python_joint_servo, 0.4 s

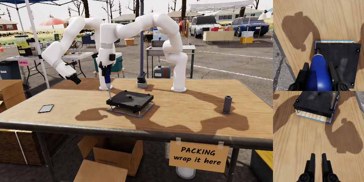R joints -4 1 -28 129 38 81 -139, 421 -391 188, -1 71 -71, 100 1 -1, 12. L joints 35 28 16 75 0 73 121, 475 -142 267, -4 -14 -99, -95 30 -1, 36. Camera 1441 247 524, -91 -19 -36, -19 98 -5
right.servo_j([-0.077, 0.011, -0.486, 2.249, 0.656, 1.421, -2.419])
right.gripper.move(0.012)
left.servo_j([0.610, 0.489, 0.272, 1.315, -0.005, 1.268, 2.112])
left.gripper.move(0.036)

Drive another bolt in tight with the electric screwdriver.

left.servo_j([0.609, 0.496, 0.273, 1.316, -0.001, 1.270, 2.110])
left.gripper.move(0.000)
